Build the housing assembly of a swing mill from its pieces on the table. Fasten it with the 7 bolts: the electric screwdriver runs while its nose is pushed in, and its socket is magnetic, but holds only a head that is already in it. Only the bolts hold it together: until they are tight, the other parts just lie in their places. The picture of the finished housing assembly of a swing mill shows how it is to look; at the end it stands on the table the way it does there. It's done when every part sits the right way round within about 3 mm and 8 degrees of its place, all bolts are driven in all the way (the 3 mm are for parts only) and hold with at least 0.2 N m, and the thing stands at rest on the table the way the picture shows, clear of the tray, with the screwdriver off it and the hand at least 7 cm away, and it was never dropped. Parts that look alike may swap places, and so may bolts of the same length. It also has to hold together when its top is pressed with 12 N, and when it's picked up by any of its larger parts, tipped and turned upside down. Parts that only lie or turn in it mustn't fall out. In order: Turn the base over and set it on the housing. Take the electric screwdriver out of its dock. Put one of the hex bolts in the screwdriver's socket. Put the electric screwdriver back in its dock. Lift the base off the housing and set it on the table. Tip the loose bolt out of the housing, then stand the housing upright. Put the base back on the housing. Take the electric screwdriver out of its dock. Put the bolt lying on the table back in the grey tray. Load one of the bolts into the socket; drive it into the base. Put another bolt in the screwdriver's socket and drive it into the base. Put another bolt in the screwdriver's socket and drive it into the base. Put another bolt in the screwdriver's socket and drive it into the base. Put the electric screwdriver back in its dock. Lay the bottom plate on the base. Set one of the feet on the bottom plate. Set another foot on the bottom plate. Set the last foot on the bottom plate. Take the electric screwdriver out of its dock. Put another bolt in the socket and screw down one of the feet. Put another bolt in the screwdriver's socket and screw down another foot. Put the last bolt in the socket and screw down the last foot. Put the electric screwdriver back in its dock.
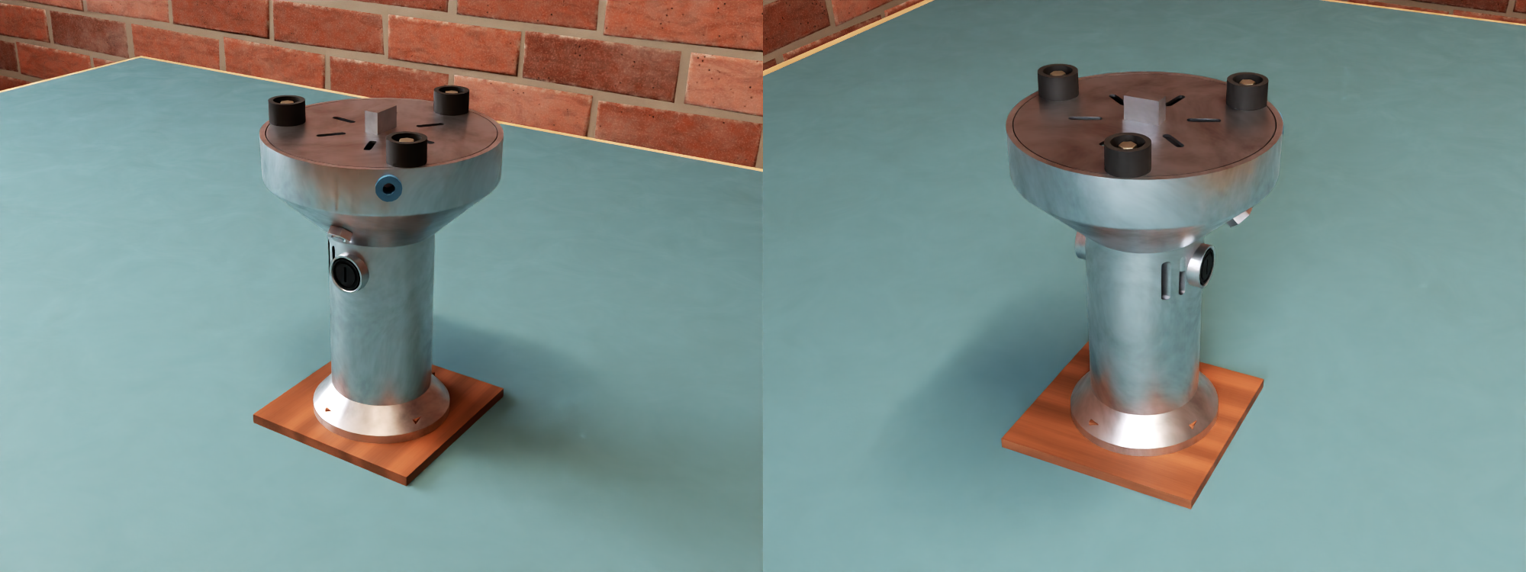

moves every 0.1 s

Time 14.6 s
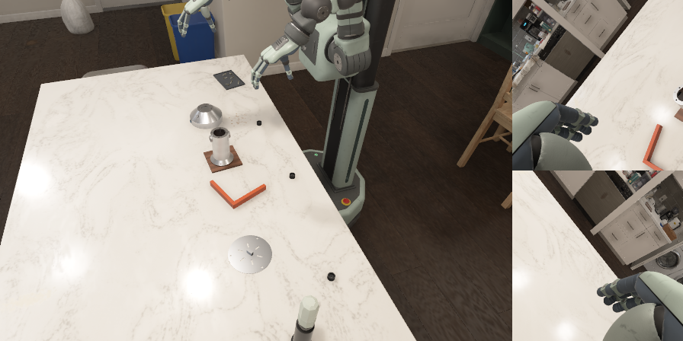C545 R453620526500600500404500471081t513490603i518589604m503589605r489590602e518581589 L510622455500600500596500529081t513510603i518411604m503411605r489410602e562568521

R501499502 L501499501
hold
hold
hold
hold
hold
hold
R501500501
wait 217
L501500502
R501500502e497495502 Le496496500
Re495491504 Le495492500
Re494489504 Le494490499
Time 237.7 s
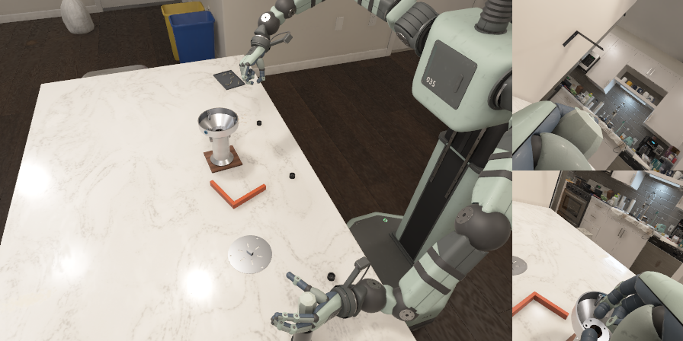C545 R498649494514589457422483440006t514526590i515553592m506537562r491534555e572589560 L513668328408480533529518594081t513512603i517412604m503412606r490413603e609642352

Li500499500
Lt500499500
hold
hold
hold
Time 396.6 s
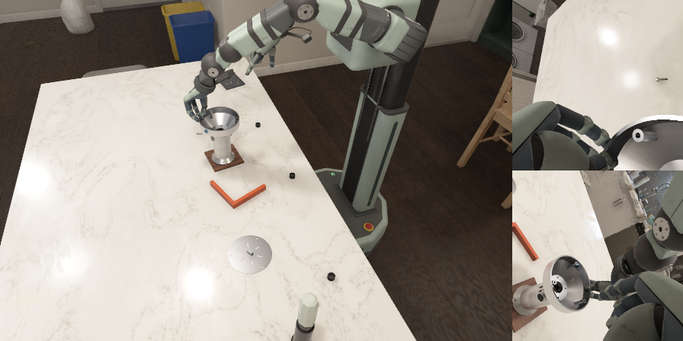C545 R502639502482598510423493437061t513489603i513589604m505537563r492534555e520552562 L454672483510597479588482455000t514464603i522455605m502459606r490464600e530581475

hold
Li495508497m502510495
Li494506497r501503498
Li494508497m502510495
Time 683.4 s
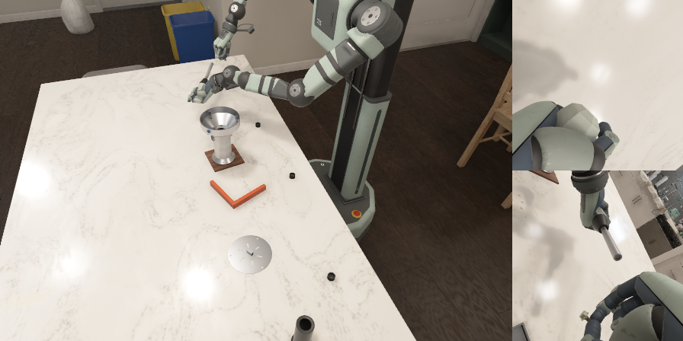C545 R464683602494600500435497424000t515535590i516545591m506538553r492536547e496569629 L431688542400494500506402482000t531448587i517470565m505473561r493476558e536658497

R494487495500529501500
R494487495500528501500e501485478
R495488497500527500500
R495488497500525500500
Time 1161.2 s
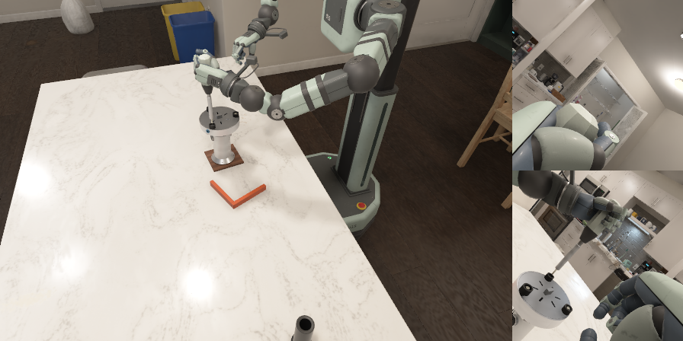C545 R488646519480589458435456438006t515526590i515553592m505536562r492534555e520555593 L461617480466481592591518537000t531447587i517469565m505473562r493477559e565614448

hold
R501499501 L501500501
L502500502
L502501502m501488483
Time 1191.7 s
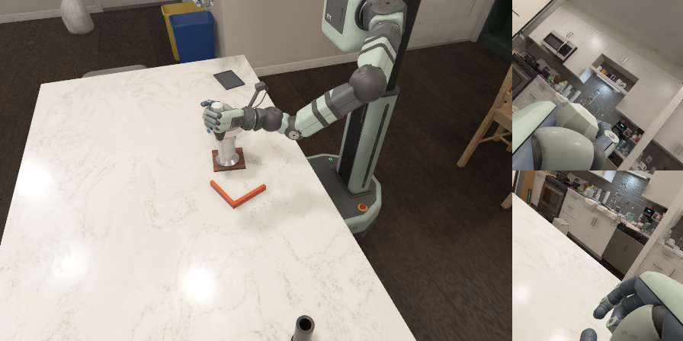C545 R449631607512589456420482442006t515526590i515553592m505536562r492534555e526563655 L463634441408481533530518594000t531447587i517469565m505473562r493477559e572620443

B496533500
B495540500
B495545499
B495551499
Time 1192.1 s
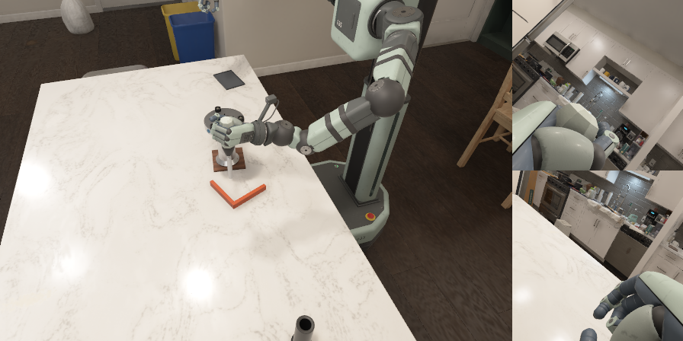C545 R455631593512589456420482442006t515526590i515553592m505536562r492534555e533563639 L469635426408481533530518594000t531447587i517469565m505473562r493476559e578620427

B494556500
Lr499489483 B493559500
B493563500
B493565500
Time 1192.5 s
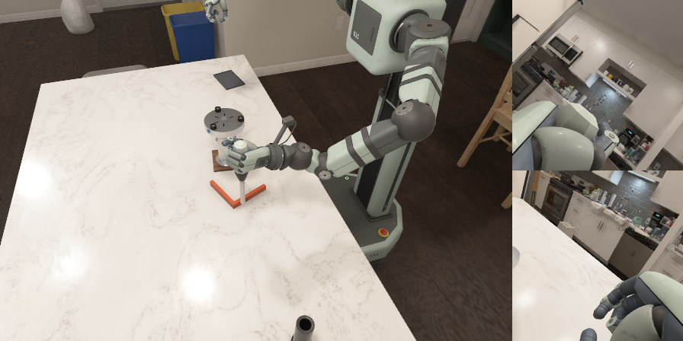C545 R465631570512589456420482442006t515526590i515553592m505536562r492534555e543563615 L479635403408481533530518594000t531447587i517469565m505473562r493477559e588620403

B493566500
B493567499
B493565499
B493563500
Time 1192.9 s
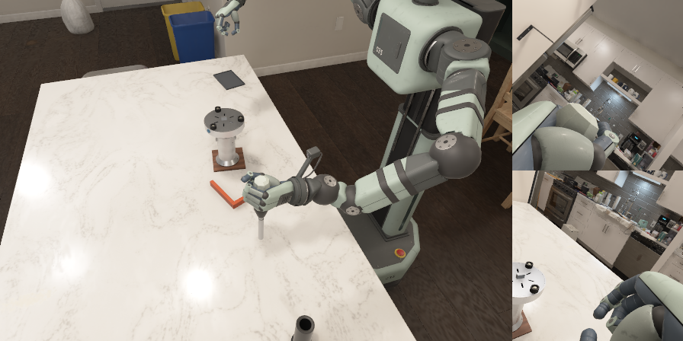C545 R477631542512589456420482442006t515526590i515553592m505536562r492534555e555563588 L490635375408481534530518594000t531447587i517469565m505473562r493477559e599620375

Lr499489483 B493561500
B494558499
B494555499
B495550500
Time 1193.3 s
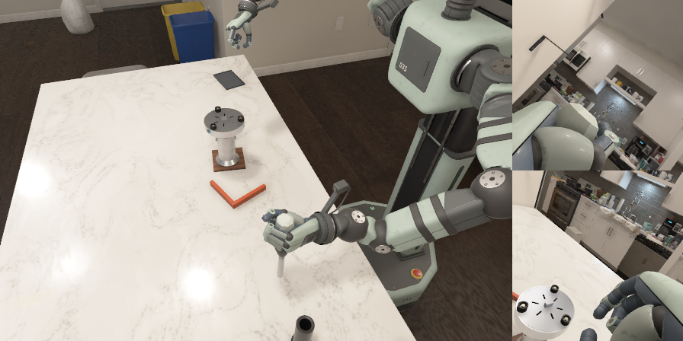C545 R489631514512589456420482442006t515526590i515553592m505536562r492534555e565563563 L502635348408481534530518594000t531447587i517469565m505473562r493477559e609620351

B495543500
B496538500
B497531500
B497524500
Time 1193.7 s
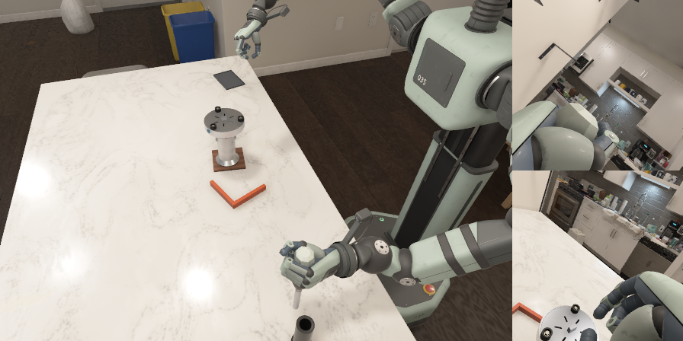C545 R495631499512589457420482442006t515526590i515553592m505536562r492534555e571563547 L508635333408481534530518594000t531447587i517469565m505473562r493477559e616620335

B498516500
B499508500
hold
hold
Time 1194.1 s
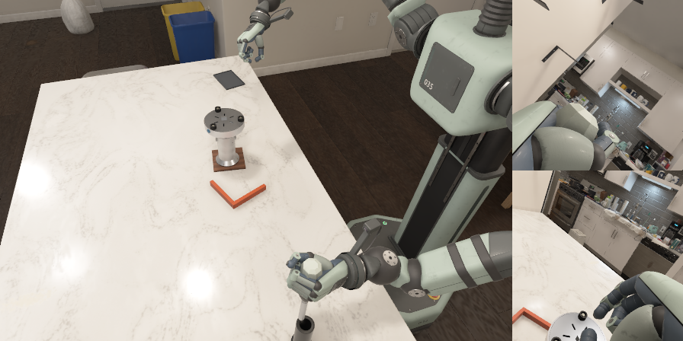C545 R497631494512589457420482442006t515526590i515553592m505536562r492534555e573563543 L510635328408481534530518594000t531447587i517469565m505473562r493477559e618620331

L501498502
hold
hold
Lt496489494
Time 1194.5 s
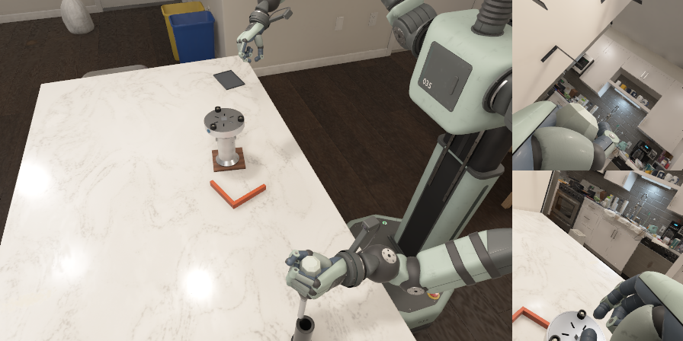C545 R497631494512589456420482442006t515526590i515553592m505536562r492534555e573563544 L510635328408481534530518594000t531447587i517469565m505473562r493477559e618620331

hold
hold
hold
Lt497489493
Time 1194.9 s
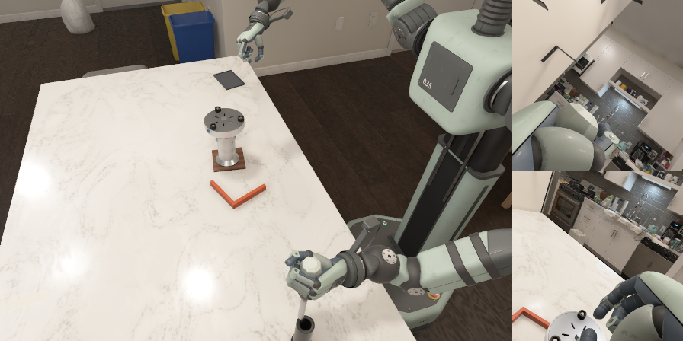C545 R497631494512589456420482442006t515526590i515553592m505536562r492534555e573563543 L510635328408481534530518594000t531448587i517469565m505473562r493477559e618620331

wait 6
Lt498489493
hold
hold
hold
Lr498489483
hold
hold
hold
Lr499489483
hold
hold
Lr500489483
L502500501
L502507500
L503513500
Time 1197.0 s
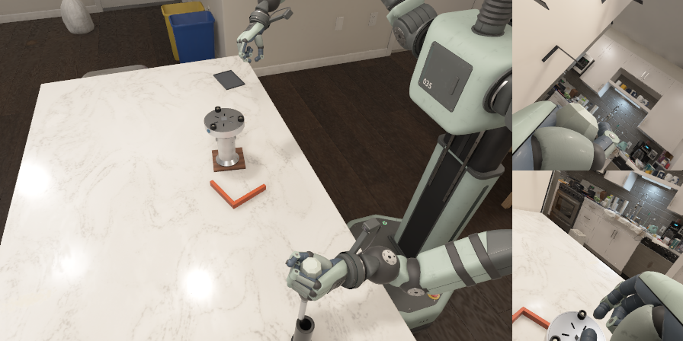C545 R497631494512589456420482442006t515526590i515553592m505536562r492534555e573563543 L510635328408481534530518594000t531448587i517469565m505473562r493477559e617621331

L503512500
L502508499
L502503500
hold
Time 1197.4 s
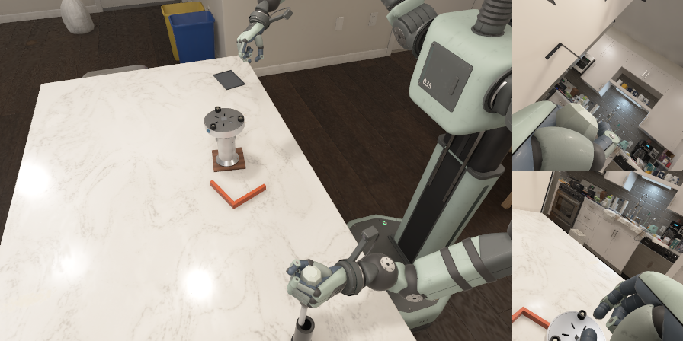C545 R497631494512589456420482442006t515526590i515553592m505536562r492534555e573563543 L511641328408481534530518594000t531448587i517469565m505473562r493477559e616623332

hold
hold
hold
hold
Lm500489482
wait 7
Lt497489493
Lm501488483
L502500501
L503502501
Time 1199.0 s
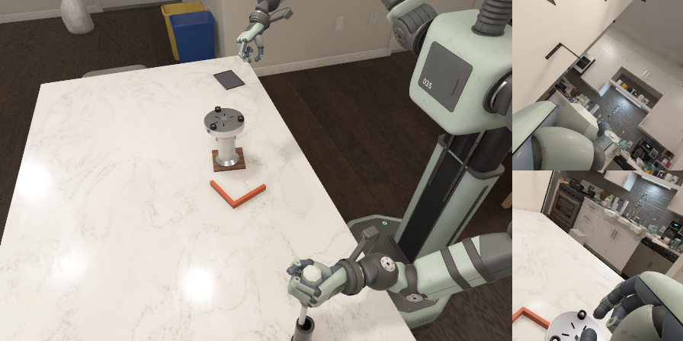C545 R497631494512589456420482442006t515526590i515553592m505536562r492534555e573563543 L511641328408481534530518594000t531447587i517469565m505473562r493477559e616623332

L504502501
L505502501
L505502501
L504503501499500499500m500488483
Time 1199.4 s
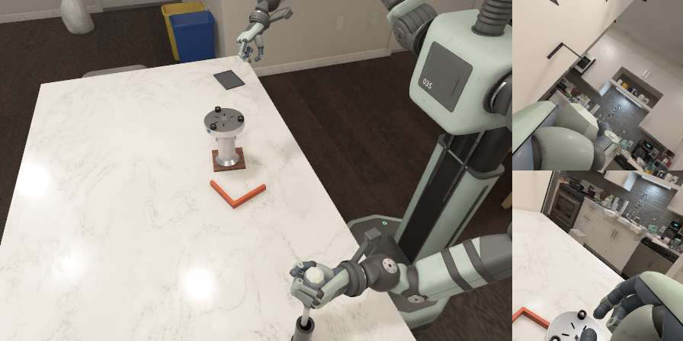C545 R497631494512589456420482442006t515526590i515553592m505536562r492534555e573563543 L512642328408481534530518594000t531447587i517469565m505473562r493477559e617624332

L503503501
L501504501
L501504501
L501504501
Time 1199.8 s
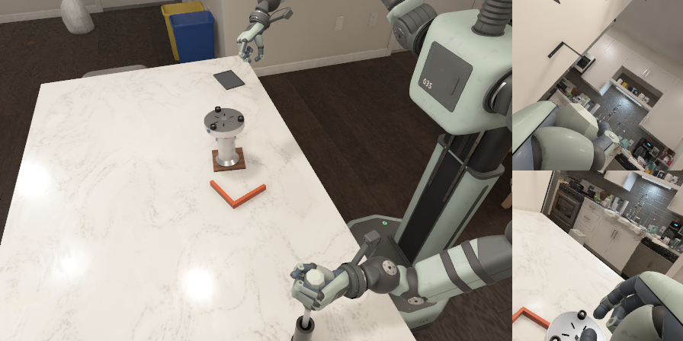C545 R497631494512589456420482442006t515526590i515553592m505536562r492534555e573563543 L512645328408482534531518593000t531447587i517469565m505473562r493477559e616625333

L502503501
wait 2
Lr499489483
Lm500488483
hold
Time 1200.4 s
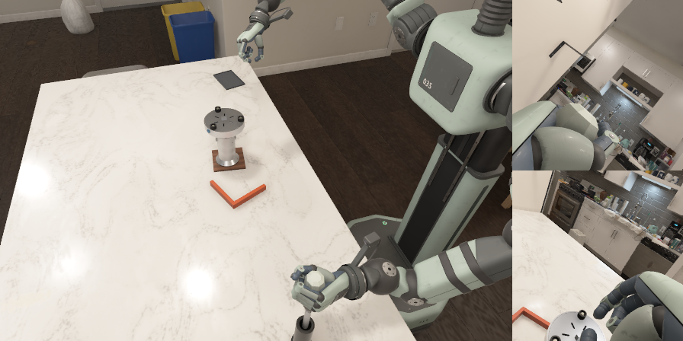C545 R497631494512589456420482442006t515526590i515553592m505536562r492534555e573563543 L513646328408482534530518593000t531447587i517469565m505473562r493477559e616626333

L501503501
L502512501
L501520501
L500524501
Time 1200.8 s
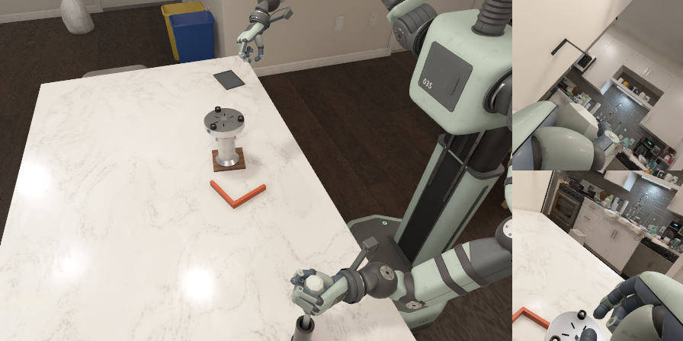C545 R497631494512589456420482442006t515526590i515553592m505536562r492534555e573563543 L513652328408482534531519593000t531447587i517469565m505473562r493477559e614629335

L500525501
L500523501
L500520501
L501515501
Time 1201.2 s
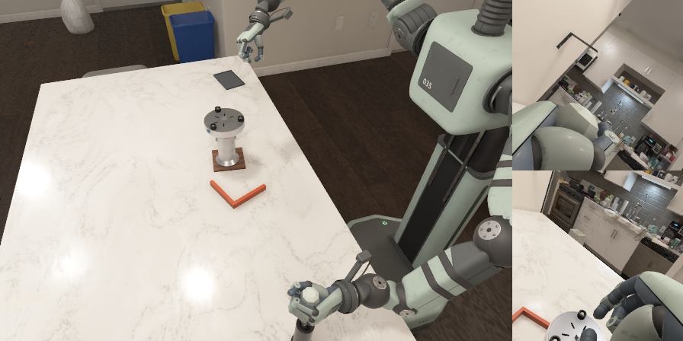C545 R497631494512589456420482442006t515526590i515553592m505536562r492534555e573563543 L512662328408482534531519593000t531447587i517469565m505473562r493477559e611638340

L502508500
L502502500m500488484
hold
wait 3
L501499501
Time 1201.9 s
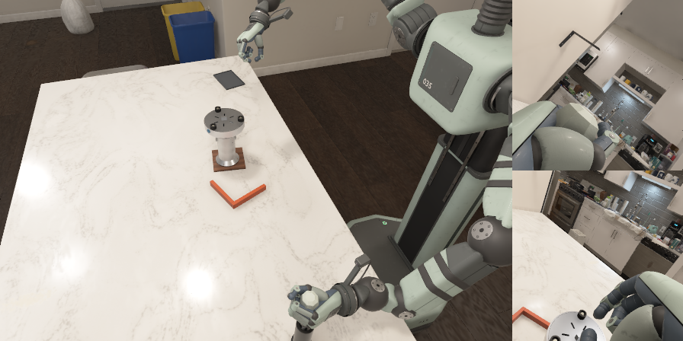C545 R497631494512589456420482442006t515526590i515553592m505536562r492534555e573563543 L512665328408482534530518593000t531447587i517469565m505473562r493477559e611640342

L502502500
L502503500
L501503501
L500503501
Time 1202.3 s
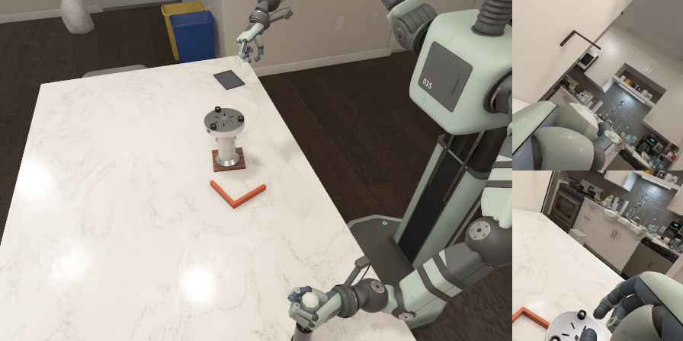C545 R497631494512589456420482442006t515526590i515553592m505536562r492534555e573563543 L513667328408482534530518593000t531447587i517469565m505473562r493477559e610641343

L501503501
L501502500
L501502500
L501502500501500500500
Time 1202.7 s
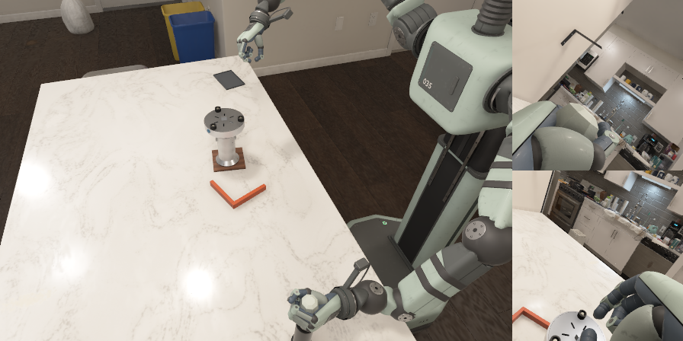C545 R497631494512589456420482442006t515526590i515553592m505536562r492534555e573563543 L513669328408482534530518593000t531447587i517469565m505473562r493477559e610643344

hold
L501498501499500499500
L500498501499500500500
hold
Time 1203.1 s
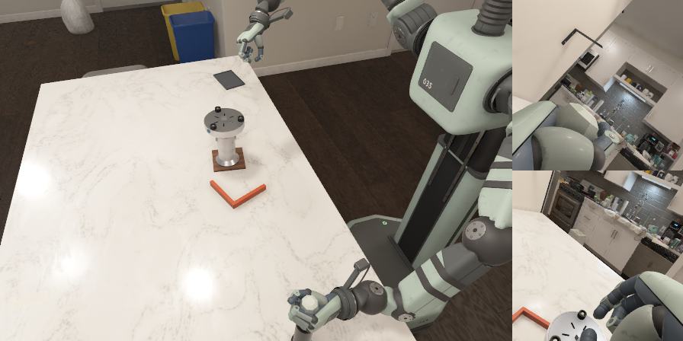C545 R497631494512589456420482442006t515526590i515553592m505536562r492534555e573563543 L513669328408482534530518594000t531447587i517469565m505473562r493477559e610643344

L501498501
L501498501500500500500
hold
hold
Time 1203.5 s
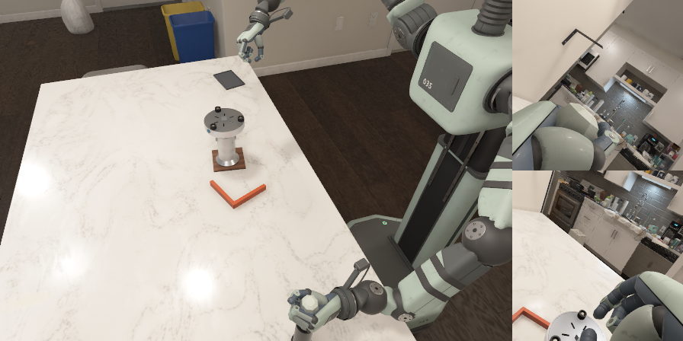C545 R497631494512589456420482442006t515526590i515553592m505536562r492534555e573563543 L513669328407482533530518594000t531447587i517469565m505473562r493477559e610643344

L501499501t498498499i500497491m500494492r499494492
Lt499502503i500500499m500494495r499494493
Lt497516513i501496522m500494509r499496502
Lt491536518i501473538m499475533r499487526
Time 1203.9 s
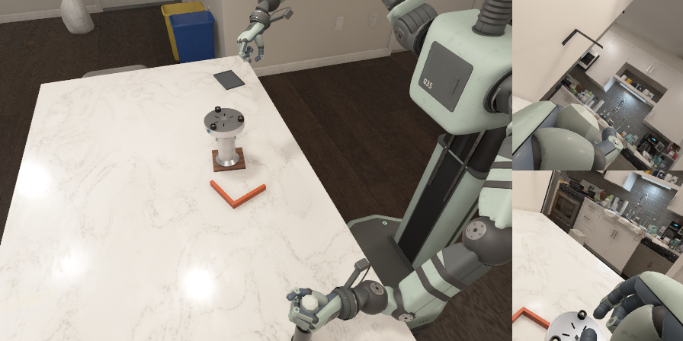C545 R497631494512589456420482442006t515526590i515553592m505536562r492534555e573563543 L513669328407482533530518594000t531453592i518468571m504471565r492475561e610643344

Lt486549514i501448534m499451540r497459541
Lt484546505i499452518m499445532r499440537
Lt493527499i501467501m500459511r499447518
Lt493517496i500487498
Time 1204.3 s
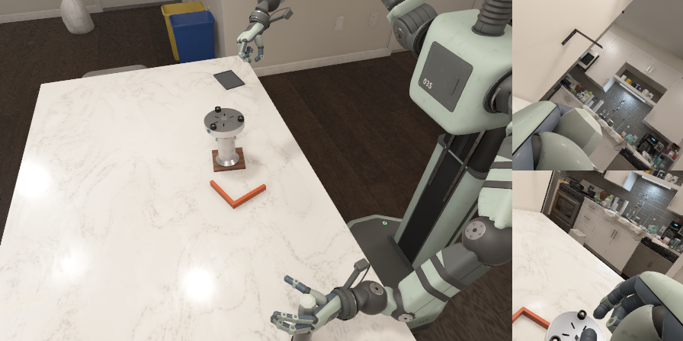C545 R497631494512589456420482442006t515526590i515553592m505536562r492534555e573563543 L513669328408482534530518594073t516503605i517417606m503418606r490422604e610643344

Lt497507498i501493499m500492499r499488498
hold
Lt499499500i500502500m500501500r500500499
L506500499501500501500t499500500i500499500m499500500r500500499
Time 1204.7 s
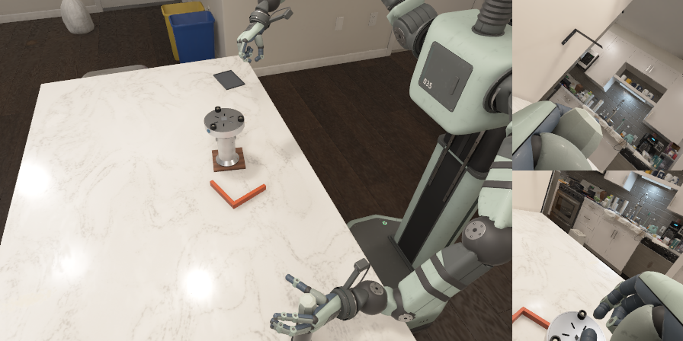C545 R497631494512589456420482442006t515526590i515553592m505536562r492534555e573563543 L513669328408482534530518593081t513509604i518414605m504411605r490411602e610643344

L513501496t499500500i500499500m500501500
L521503493
L527504490t500499500i500499500m500501500r500501500
L532503487
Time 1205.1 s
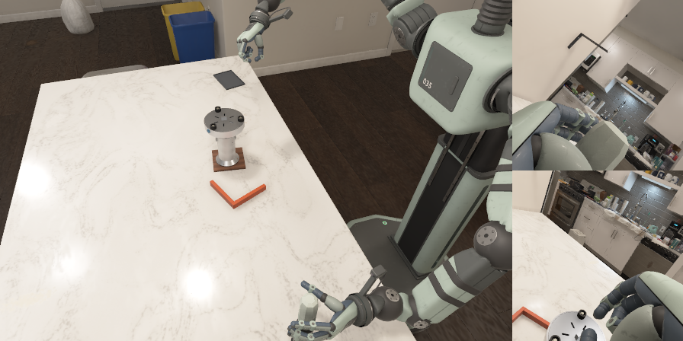C545 R497631495512589456420482442006t515526590i515553592m505536562r492534555e573563543 L522671324408481533530518594081t513509604i518412605m503412605r490411602e615643341

L535501486
L533497488
L528493490e522492488
L524490491
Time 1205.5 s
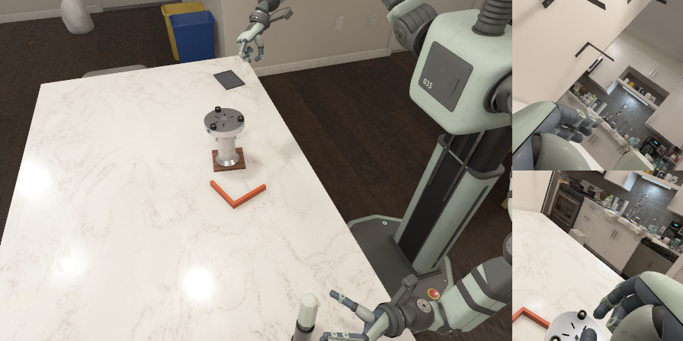C545 R497631494512589456420482442006t515526590i515553592m505536562r492534555e573563543 L535670319408481533530518594081t513509603i518413605m503412605r490412602e624640336

L520491493e520494491
L515493496
L511495498
L506497499
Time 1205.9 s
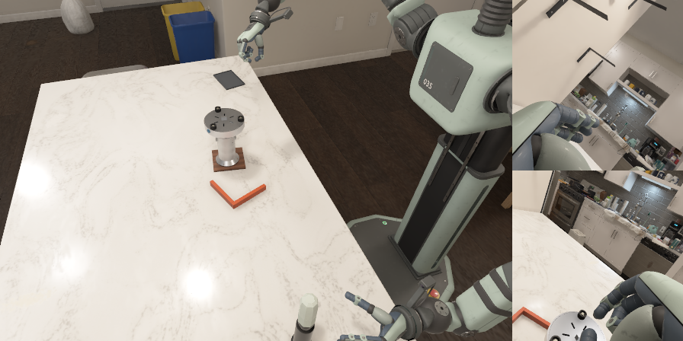C545 R497631494512589456420482442006t515526590i515553592m505536562r492534555e573563543 L542667317408481533530518594081t513509603i518413605m503412605r490412602e631637332

hold
L501499501
hold
hold
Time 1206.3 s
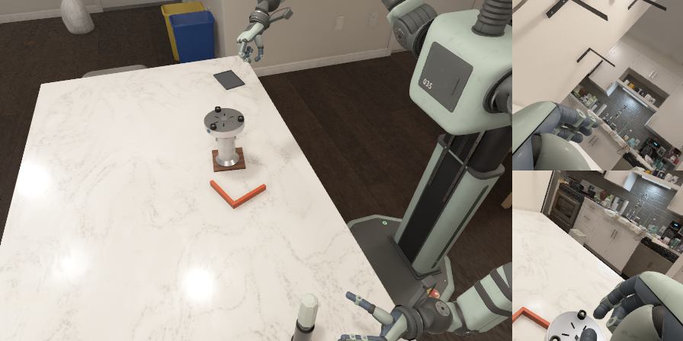C545 R497631494512589456420482442006t515526590i515553592m505536562r492534555e573563543 L542667317408481533530518594081t513509603i518413605m503412605r490412602e631637332

hold
L501499500
hold
hold
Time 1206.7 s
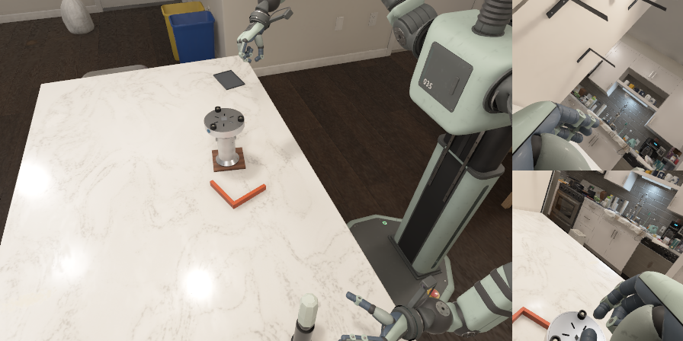C545 R497631494512589456420482442006t515526590i515553592m505536562r492534555e573563543 L542666317408481533530518594081t513509603i518413605m503412605r490412602e631637332

hold
hold
hold
hold
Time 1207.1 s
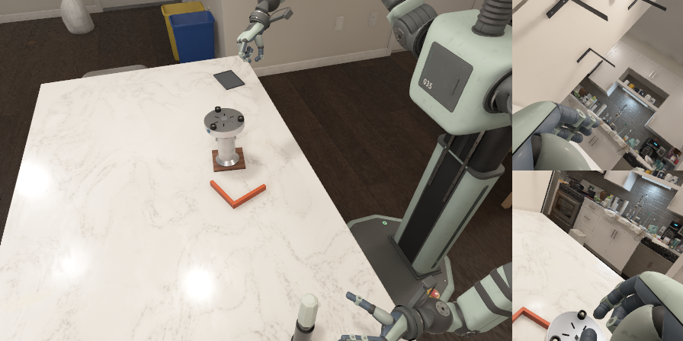C545 R497631494512589456420482442006t515526590i515553592m505536562r492534555e573563543 L542666317408481533530518594081t513509603i518413605m503412605r490412602e631637332

done
